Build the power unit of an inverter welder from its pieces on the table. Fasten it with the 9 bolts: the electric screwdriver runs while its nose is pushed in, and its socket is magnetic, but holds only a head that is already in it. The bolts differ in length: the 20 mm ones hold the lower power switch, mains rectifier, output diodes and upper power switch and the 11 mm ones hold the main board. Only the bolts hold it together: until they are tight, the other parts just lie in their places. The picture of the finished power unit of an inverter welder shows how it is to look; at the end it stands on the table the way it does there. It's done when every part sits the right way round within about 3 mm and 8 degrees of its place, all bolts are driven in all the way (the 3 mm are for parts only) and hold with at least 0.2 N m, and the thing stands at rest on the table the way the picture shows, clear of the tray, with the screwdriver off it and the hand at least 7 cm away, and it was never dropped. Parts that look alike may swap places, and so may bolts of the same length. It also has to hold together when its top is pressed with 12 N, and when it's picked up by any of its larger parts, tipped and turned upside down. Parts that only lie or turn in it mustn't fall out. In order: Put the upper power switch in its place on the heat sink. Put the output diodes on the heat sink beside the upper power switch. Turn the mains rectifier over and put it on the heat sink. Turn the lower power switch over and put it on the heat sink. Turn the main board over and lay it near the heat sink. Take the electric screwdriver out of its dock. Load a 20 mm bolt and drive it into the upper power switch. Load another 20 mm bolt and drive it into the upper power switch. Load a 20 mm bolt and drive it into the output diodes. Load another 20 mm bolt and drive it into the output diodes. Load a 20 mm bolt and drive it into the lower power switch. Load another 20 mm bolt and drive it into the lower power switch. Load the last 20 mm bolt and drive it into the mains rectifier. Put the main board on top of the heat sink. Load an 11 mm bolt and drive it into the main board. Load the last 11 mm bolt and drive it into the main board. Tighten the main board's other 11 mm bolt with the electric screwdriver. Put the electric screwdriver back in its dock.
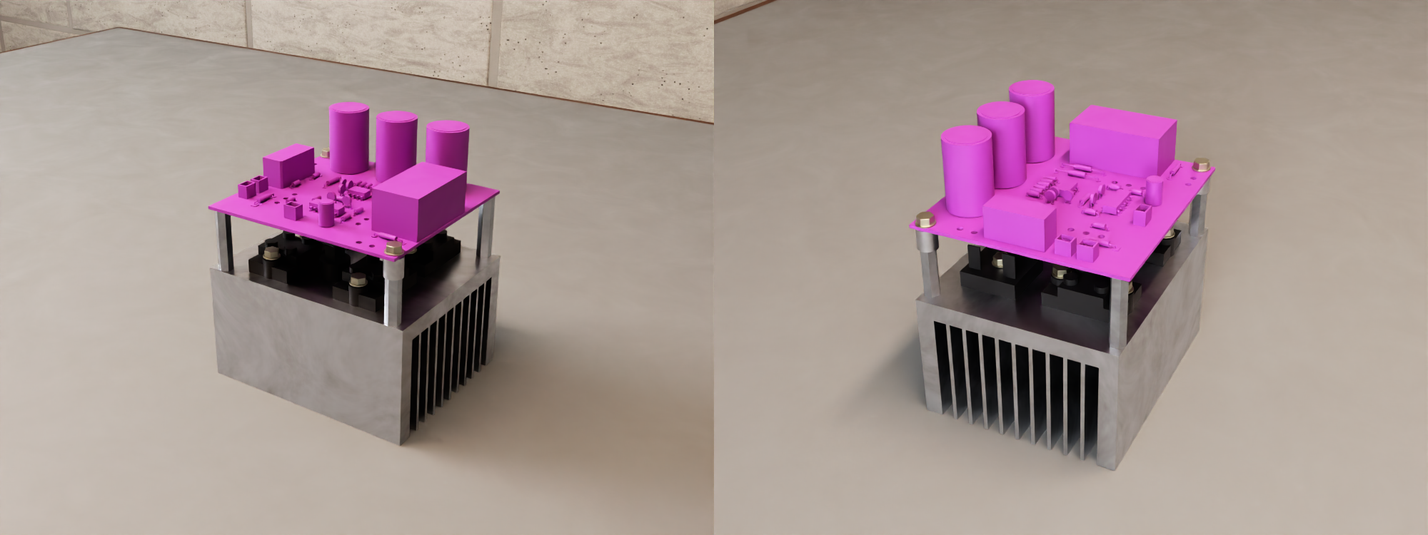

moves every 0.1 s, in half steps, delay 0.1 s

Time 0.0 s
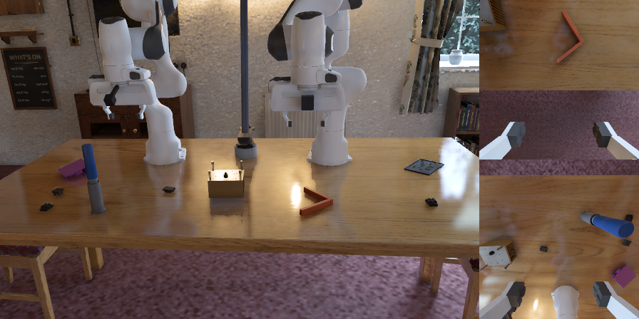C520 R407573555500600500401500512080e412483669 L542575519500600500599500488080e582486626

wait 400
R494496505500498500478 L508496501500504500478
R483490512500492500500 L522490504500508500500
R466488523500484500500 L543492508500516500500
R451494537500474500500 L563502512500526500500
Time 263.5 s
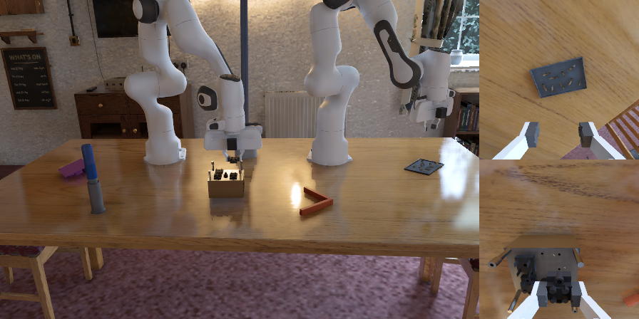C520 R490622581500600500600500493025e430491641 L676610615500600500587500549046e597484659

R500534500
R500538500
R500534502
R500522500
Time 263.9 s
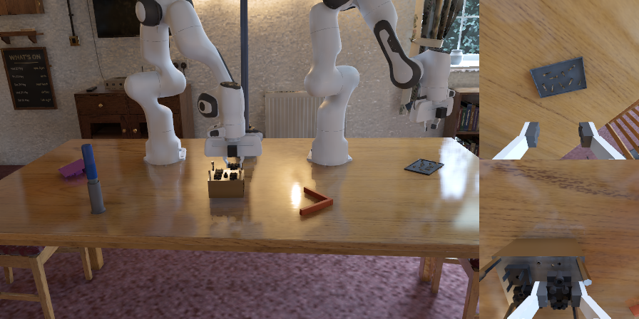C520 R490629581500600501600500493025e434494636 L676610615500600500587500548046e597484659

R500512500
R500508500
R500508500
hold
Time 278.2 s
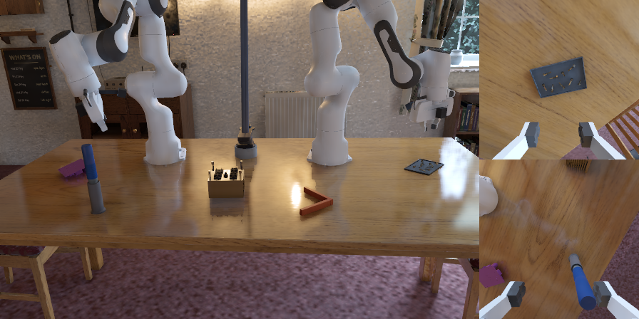C520 R382580564526595517525511404080e404484660 L676610615500600500587500549046e597484659

R406498549514530501500
R412498561514528501500
R418500568514528501500
R427498576512528501500
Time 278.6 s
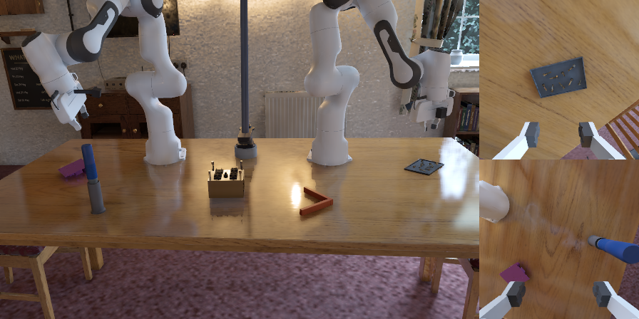C520 R362580575530593520503520402080e402484661 L676610615500600500587500548046e597484659

R432498583512526501500
R436498587512524501500
R436502587514524501500
R436502587514524501500
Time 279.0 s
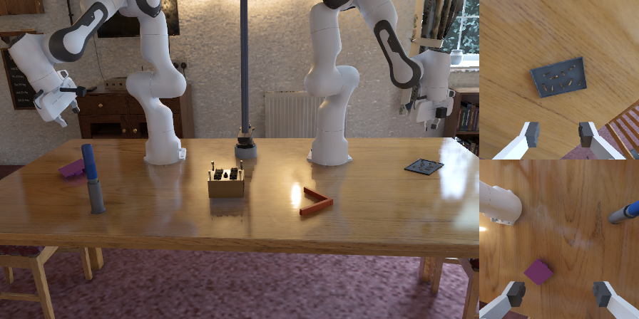C520 R348579593534591522484529406080e400484667 L676610615500600500587500549046e597484659

R436506587516524500500
R438516587516526502500
R440528582516528502500
R443546578516528502500
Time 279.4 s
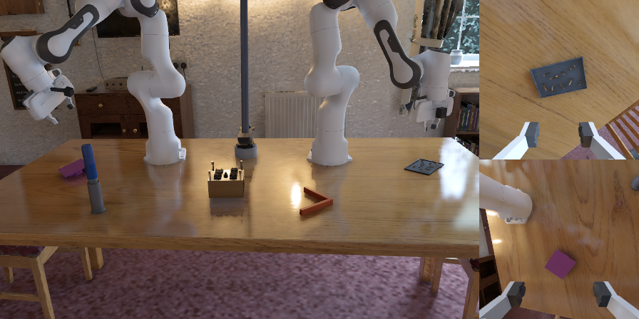C520 R335582611538589525466539414080e398484667 L676610615500600500587500549046e597484659

R451564569518526502500
R460582560518526502500
R465592548518524502500
R470596541517524504500
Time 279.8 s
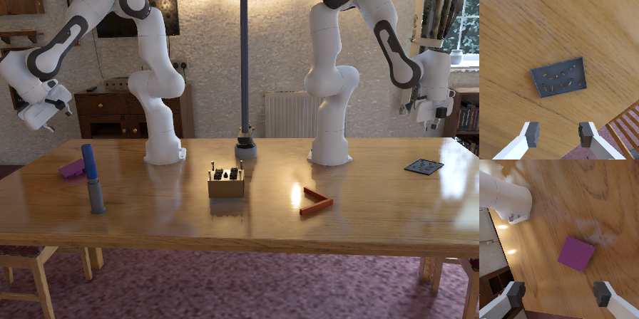C520 R324596625543586528450548428080e391487656 L676610615500600500587500548046e597484659

R473598535517522504500
R475596535515522505500
R479594532514520503500
R483578528512516503500
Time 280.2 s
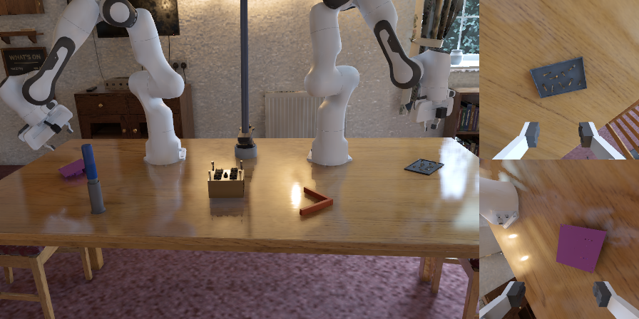C520 R319616633547583530438555444080e380494641 L676610615500600500587500548046e597484658

R488564519510512503500
R489542513506510503500
R493528509504506504500
hold
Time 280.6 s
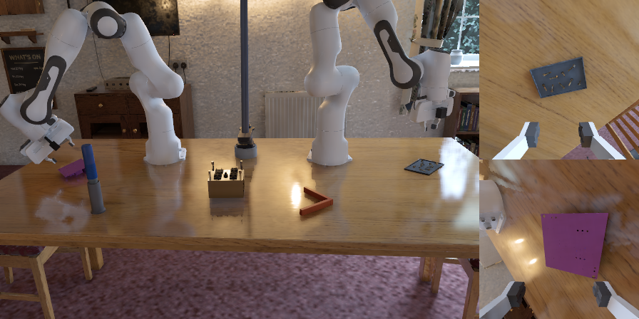C520 R316628637548582532433558454080e375500634 L676610615500600500587500548046e597484659

R500504500
R500500500
hold
hold
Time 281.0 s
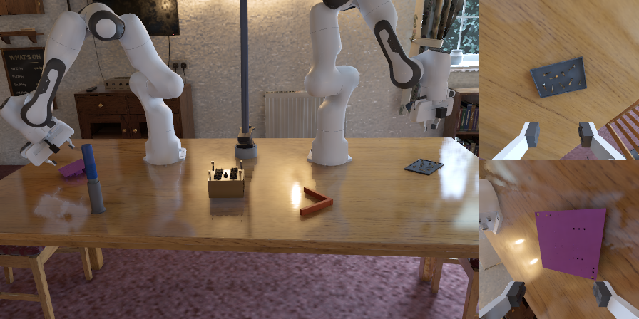C520 R316629638548582532432557454080e375500634 L676610615500600500587500549046e597484659

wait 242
R498508500
R496522500500494500500
R496536498500492500500
R498544498500492500500
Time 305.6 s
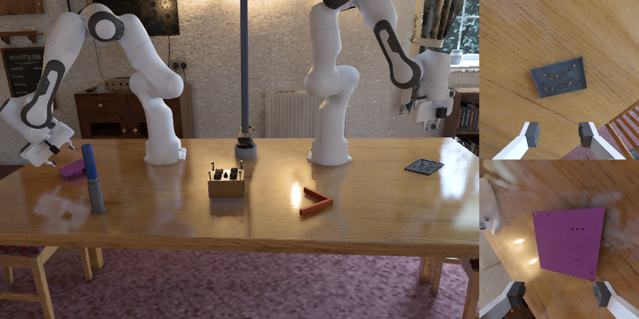C520 R315632638547582533433557452080e373503632 L676610615500600500587500549046e597484659

R498538500500494500500e487526473
R498524500
R500512498
R502508502
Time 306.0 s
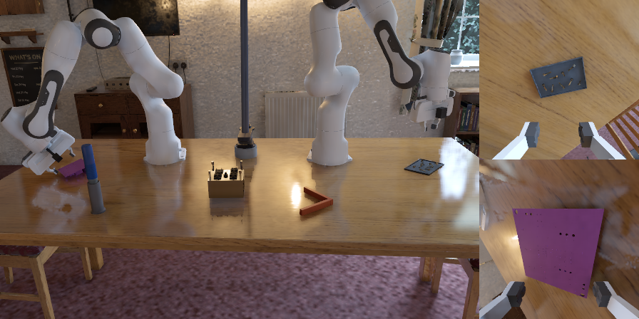C520 R315639637546582535435558450080e371507628 L676610615500600500587500548046e597484659

R507508505
R507504507
R509494507
R509482507
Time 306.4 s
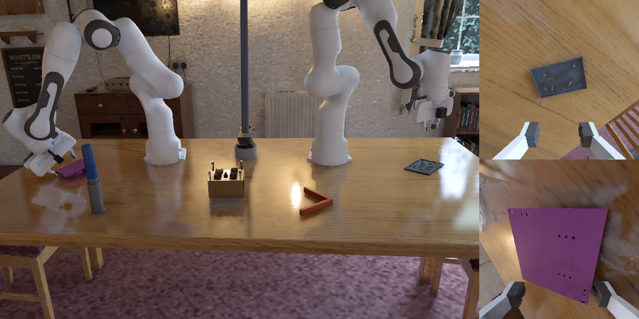C520 R316640639546582535435558450080e371506628 L676610615500600500587500549046e597484659

R509474507
R509470507
R511470507
R513470509
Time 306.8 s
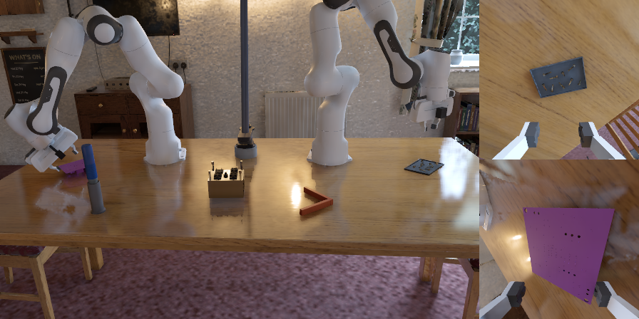C520 R318634640546582534435557450080e375501632 L676610615500600500587500549046e597484659

R513472509
R513472511
R513476511
R513478511
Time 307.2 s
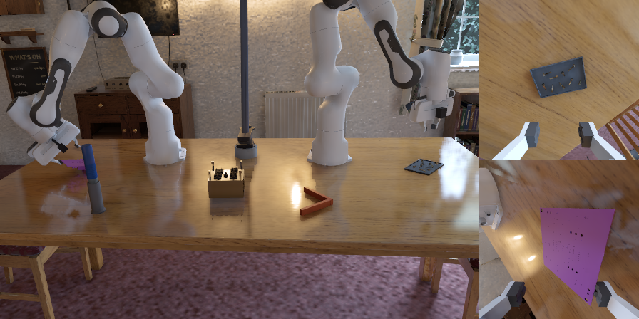C520 R321628642546582534435557450080e378497637 L676610615500600500587500549046e597484659

R511486507
hold
R502498502
R500500500500500500460
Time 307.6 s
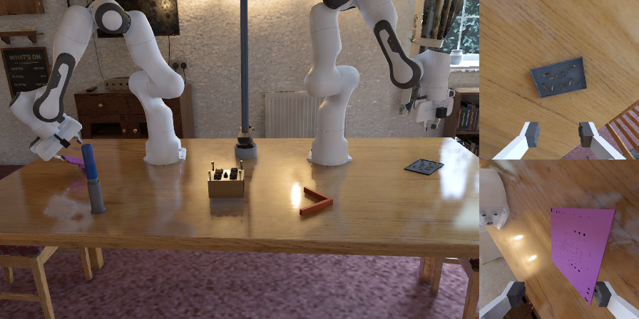C520 R323626643546582535435557450080e380495639 L676610615500600500587500549046e597484659

R500500500500500500460
R500500500500500500460
R500500502500500500460
R500500500500500500460
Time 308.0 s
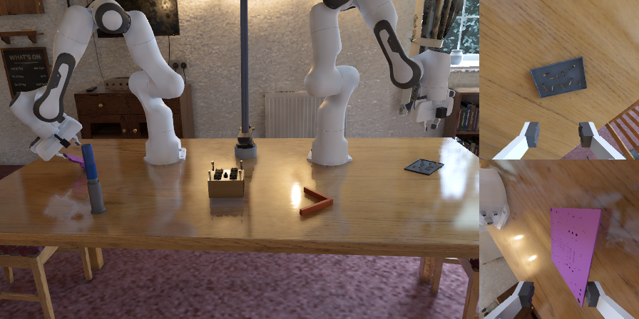C520 R323626643546582535435557450044e380495640 L676610615500600500587500549046e597484659

R500500500500500500463
hold
hold
R500500500
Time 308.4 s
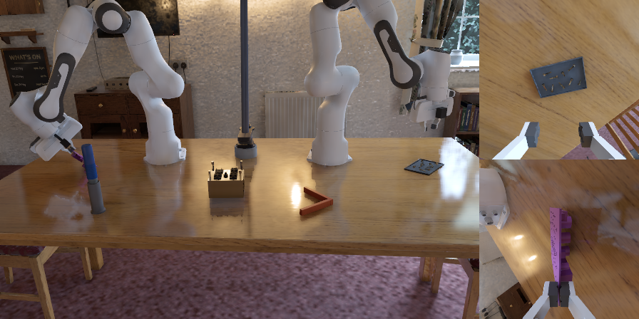C520 R323626644546582535435557450001e380495640 L676610615500600500587500549046e597484659

R509496507
R518492514
R520492516496500504500
R517494512493500509500
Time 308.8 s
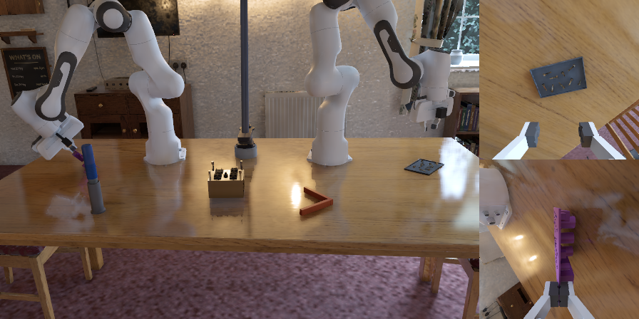C520 R325625645546582534435557450001e382493643 L676610615500600500587500549046e597484659

R513496511491500511500
R511498509491500511500
R509498507491500511500
R511498507491500513500
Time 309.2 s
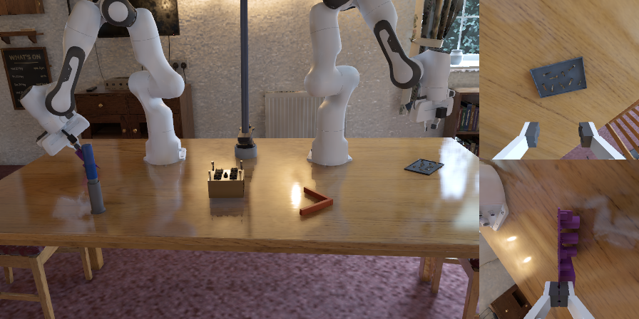C520 R328624648539587529430549447001e386489652 L676610615500600500587500549046e597484659

R511498507491500511500
R509500507491500511500
R509500507491500511500
R511500509491500511500
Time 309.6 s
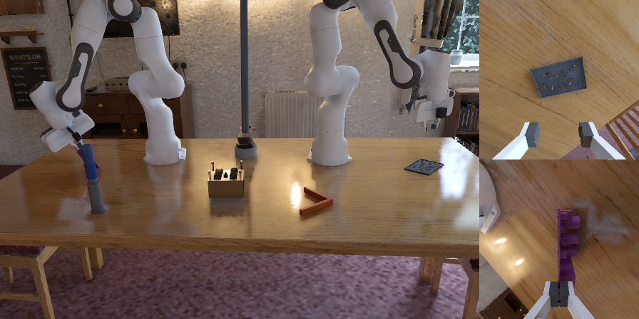C520 R330624649530593523426537444001e390486660 L676610615500600500587500549046e597484659

R511500509491500511500
R509502507491500511500
R509502505491500511500
R509502505491500509500
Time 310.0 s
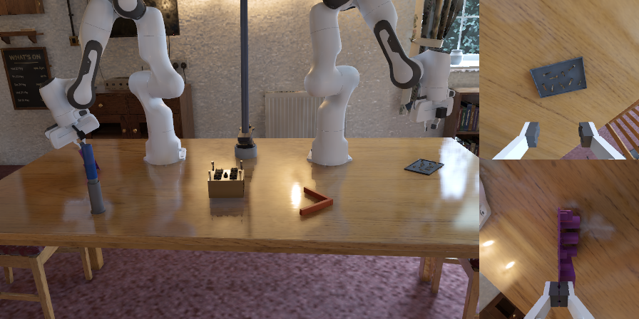C520 R332624651523596518424529442001e393485668 L676610615500600500587500549046e597484659

R507502505492500505500
R504502504496500502500
R504502502496500502500
R504502502496500502500
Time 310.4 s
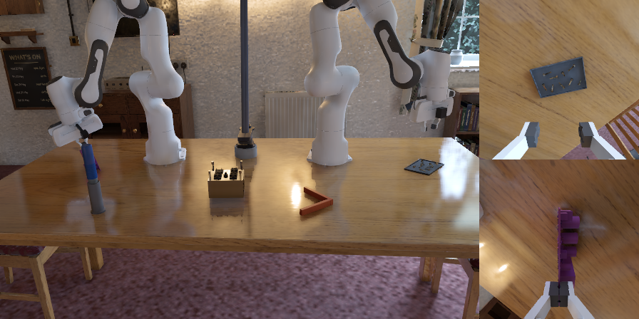C520 R333624651518597514423523441001e395485672 L676610615500600500587500549046e597484659

R504502504496500502500
R504502502496500504500
R504502502496500504500
R502502502496500502500
